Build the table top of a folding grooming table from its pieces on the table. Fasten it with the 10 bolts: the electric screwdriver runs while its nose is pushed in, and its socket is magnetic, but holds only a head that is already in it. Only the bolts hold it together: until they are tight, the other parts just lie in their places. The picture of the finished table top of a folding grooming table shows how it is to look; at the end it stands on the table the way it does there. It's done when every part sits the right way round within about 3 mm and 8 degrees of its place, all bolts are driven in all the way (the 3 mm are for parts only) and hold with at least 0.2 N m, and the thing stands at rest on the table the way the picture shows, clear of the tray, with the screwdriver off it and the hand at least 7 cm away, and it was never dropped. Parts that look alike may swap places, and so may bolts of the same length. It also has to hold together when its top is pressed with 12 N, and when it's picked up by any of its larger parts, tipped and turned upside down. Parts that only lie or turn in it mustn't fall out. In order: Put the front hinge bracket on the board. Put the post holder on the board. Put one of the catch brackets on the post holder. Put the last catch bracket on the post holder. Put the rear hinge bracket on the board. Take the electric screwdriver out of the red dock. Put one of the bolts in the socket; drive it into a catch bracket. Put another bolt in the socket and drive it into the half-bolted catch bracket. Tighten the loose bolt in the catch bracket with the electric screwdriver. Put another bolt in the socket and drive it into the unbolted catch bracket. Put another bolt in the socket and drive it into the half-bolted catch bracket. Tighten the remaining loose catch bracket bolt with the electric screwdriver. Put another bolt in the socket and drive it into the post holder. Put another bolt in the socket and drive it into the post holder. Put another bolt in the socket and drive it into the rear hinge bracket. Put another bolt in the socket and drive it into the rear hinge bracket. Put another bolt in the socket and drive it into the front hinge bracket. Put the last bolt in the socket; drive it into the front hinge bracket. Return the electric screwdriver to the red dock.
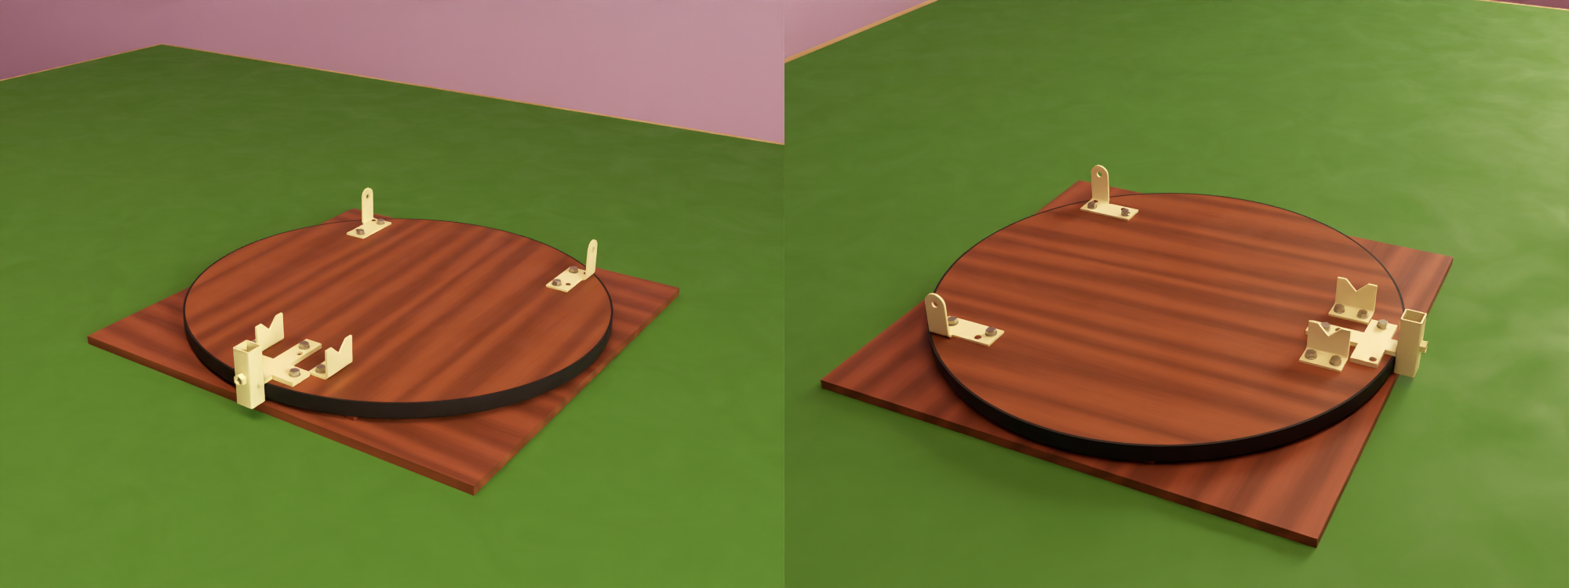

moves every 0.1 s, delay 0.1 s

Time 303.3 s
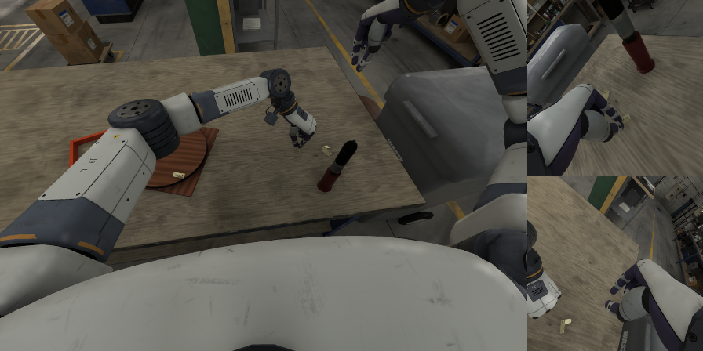C560 R561559364500600500488500599005t515533624i516561625m506544574r490540566l479540559e622554298 L532618349499600500403499526000t515460624i517448626m507455563r490458557l479459552e443566314

L453484504500486500500
L446495504499483500500e443493489
L445498504499483500500
L447498503500483500500
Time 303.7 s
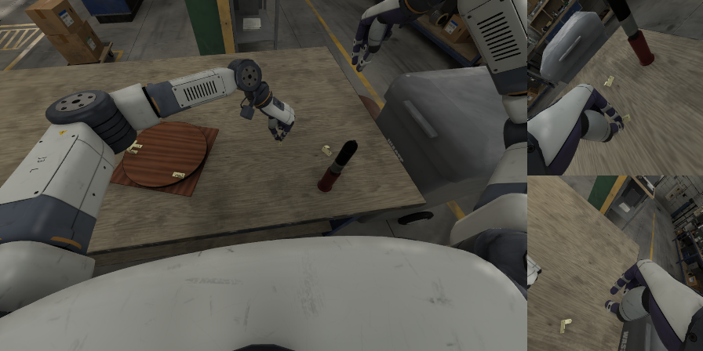C560 R561559364499600500488500599005t515533624i516561625m506544574r490540566l479540559e622554298 L516612351499600500400499508000t515460624i517448626m507455563r490457557l479459552e424560313

L447497504500483500500e451492480
L447497503500483500500
L447496502499483500500
L448496501500483500500
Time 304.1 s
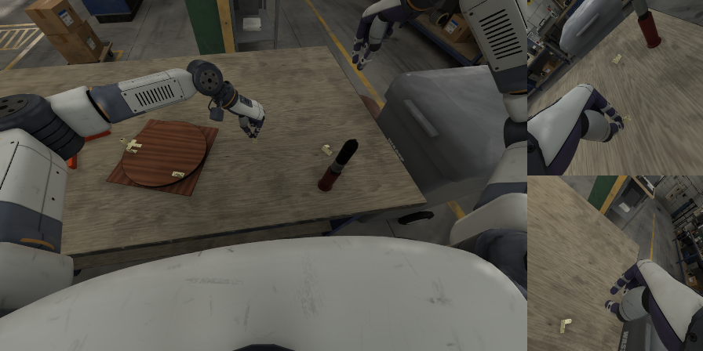C560 R561558364499600500488500599005t515533624i516561625m506544574r490540566l479540559e622554298 L492610353500600500402500481000t515460624i517448626m507455563r490457557l479459552e403556305

L446496502500483500500e462491472
Re501498499 L446498503500483500500
L448498504499483500500
L449498504499483500500
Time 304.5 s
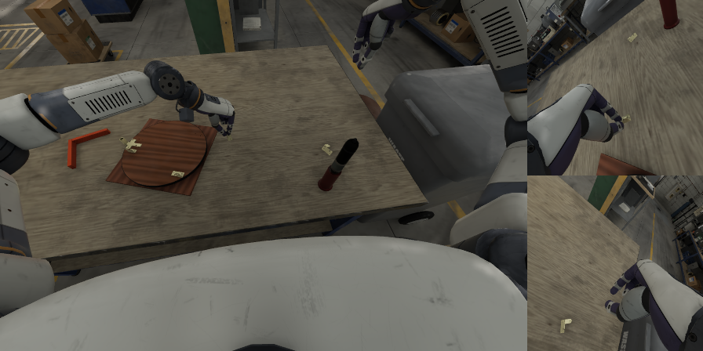C560 R561558364500600500488500599005t515533624i516561625m506544574r490540566l479540559e622554299 L470609354500600500410500457000t515460624i517448626m507455563r490457557l479459552e387553293

L447498504500483501500
L447496504500483501500
L448495504500483500500
L447496504500482500500
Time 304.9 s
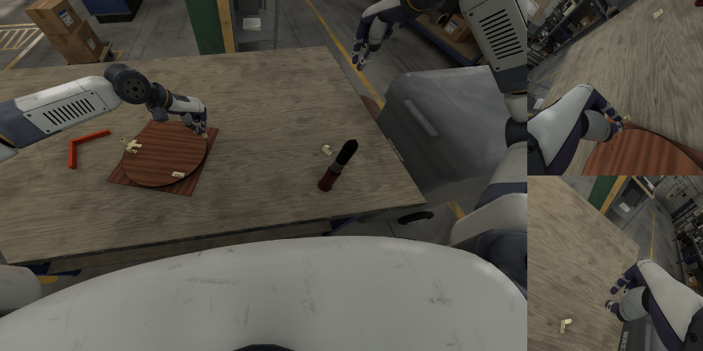C560 R561558364500600500488500599005t515533624i516561625m506544574r490540566l479540559e622553298 L448608356500600499422499437000t515460624i517448626m507455563r490457557l479459552e376552282

L447497503500483500500e484494473
L447497503500483501500t501492497
L445497504500483501500
L445498504500483500500
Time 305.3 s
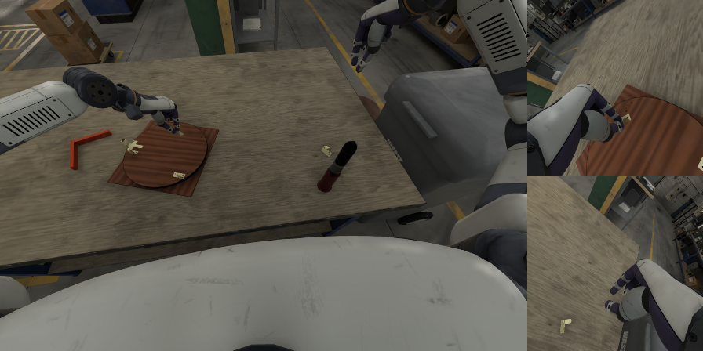C560 R561560364500600500488500599005t515533624i516561625m506544574r490540566l479540559e623554298 L426607357500600500440499420000t515460624i517448626m507455563r490457557l479459552e369551270

L445498504500483500500
L447498503500483500500
L447497503500483501500
L450497502500483501500
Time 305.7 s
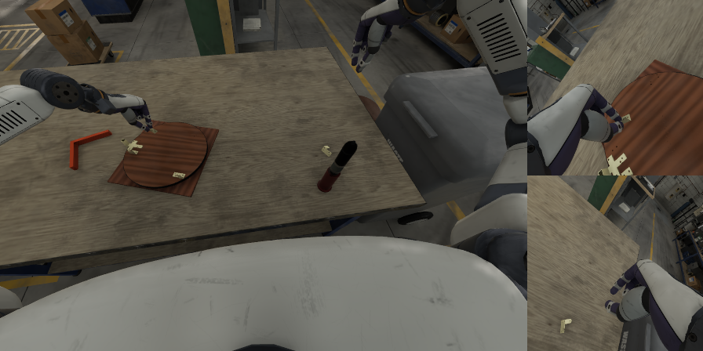C560 R561560364500600500488500599005t515533624i516561625m506544574r490540566l479540559e623554298 L404606359500600499462500408000t515460624i517448626m507455563r490457557l479459552e365551261

L454499502500485500500
L464507502500488500500e498498493
Re499503502 L479520501500493500500
L491527500500497501500e500504501
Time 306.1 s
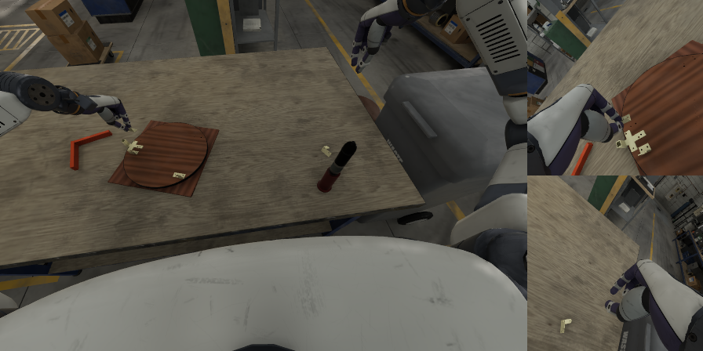C560 R561560364500600500488500599005t515533624i516561625m506544574r490540566l479540559e623554298 L387608360500600499480499402000t515460624i517448626m507455563r490457557l479459552e364552257

L497526500
L500514501
L501509499
hold
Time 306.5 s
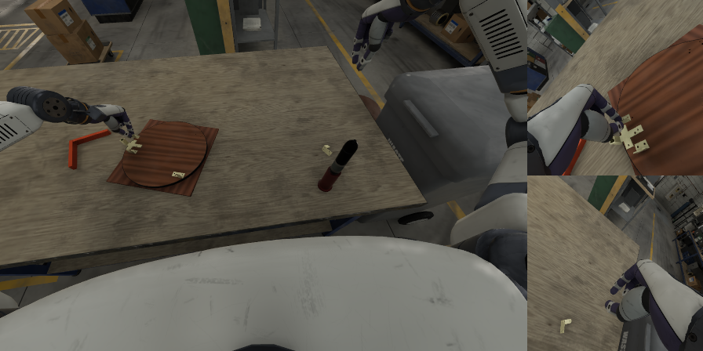C560 R561559364500600500488500599005t515533624i516561625m506544574r490540566l479540559e622553298 L385616360500600499482499402000t515460624i517448626m507455563r490457557l479459552e364552257

hold
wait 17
Lt502492497
hold
hold
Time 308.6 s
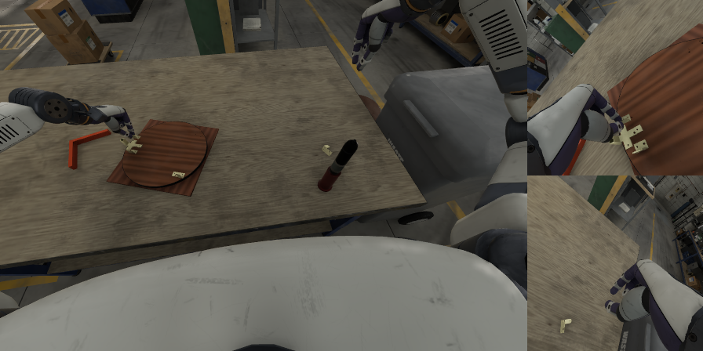C560 R561559364500600500488500599005t515533624i516561625m506544574r490540566l479540559e622553298 L386616360500600499482499402000t515460624i517448626m507455563r490457557l479459552e364552258

hold
hold
hold
hold
hold
hold
hold
hold
hold
hold
hold
hold
hold
hold
hold
hold
hold
hold
Lt501493498
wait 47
Li501506498
L500501501503497498500t502494498m500500501
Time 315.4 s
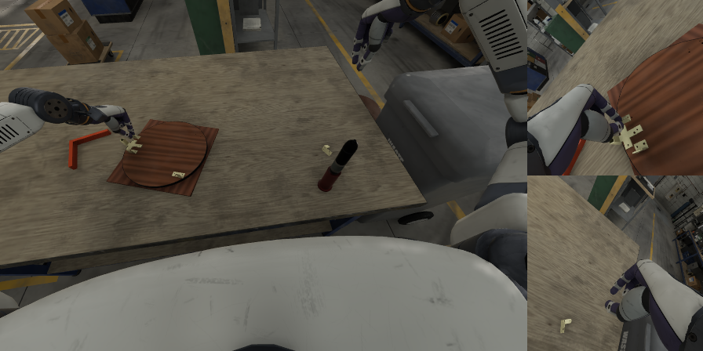C560 R561559364500600500488500599005t515533624i516561625m506544574r490540566l479540559e622553298 L386616360500600499482499402000t515460624i517448626m507455563r490457557l479459552e364552258

L500502501506494497500i501505498r500500501
L500505501506493498500t501495498m500500502l500500501
L501507501505494498500i501504499r500501502
L501510501t501495499m500501502l500500501
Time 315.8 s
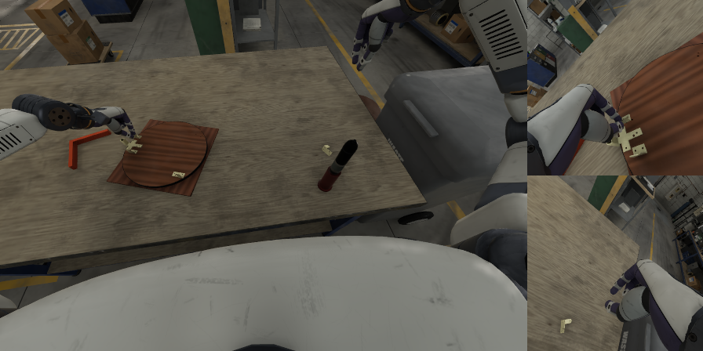C560 R561559364500600500488500599005t515533624i516561625m506544574r490540566l479540559e622553298 L386617361502600506489506401000t515460624i517448626m507455565r490458558l479459552e363553256

L500510500l500501501
L499507500501500500500t501496499m500500502r500500501
Ll501500501
Lm500500501r500500501
